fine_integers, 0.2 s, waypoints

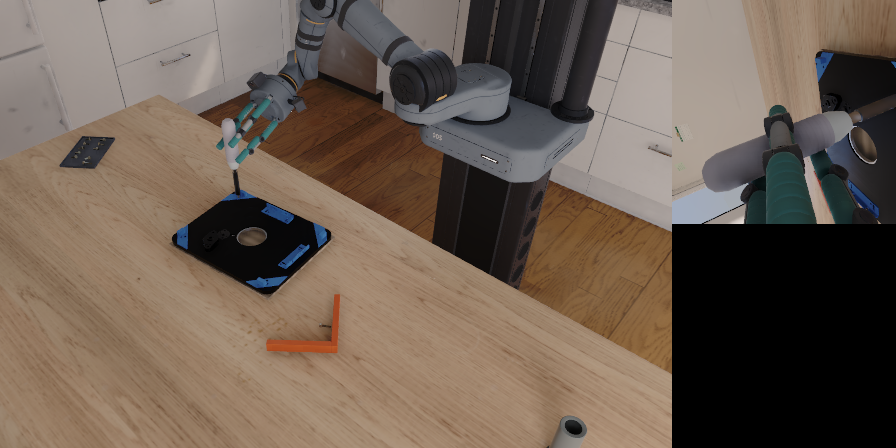R 448 -374 928, 94 17 -30, -16 -54 -83, 45. Base. Camera 1122 573 1651, -56 -52 -64, -68 73 0
44755,-37438,92785,-19026,8799,-12606,4457,0,0,0

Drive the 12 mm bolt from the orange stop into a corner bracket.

44760,-37527,92731,-18983,8792,-12627,3028,0,1,0
